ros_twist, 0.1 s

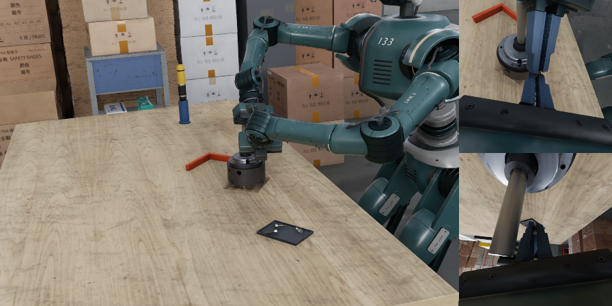R 460 -11 138, 6 65 -76, -95 -20 -25, 7. L 464 13 121, -20 -76 -62, -97 26 -1, 4. Base. Camera 886 1498 660, -21 -92 -32, -97 24 -6

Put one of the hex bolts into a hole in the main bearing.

right_twist: {linear: {x: 0.000, y: 0.000, z: 0.000}, angular: {x: 0.00, y: 0.00, z: 0.00}}
right_gripper: {position: 0.000}
left_twist: {linear: {x: 0.000, y: 0.000, z: 0.000}, angular: {x: 0.00, y: 0.00, z: 0.00}}
left_gripper: {position: 0.019}
cmd_vel: {linear: {x: 0.000, y: 0.000}, angular: {z: 0.00}}
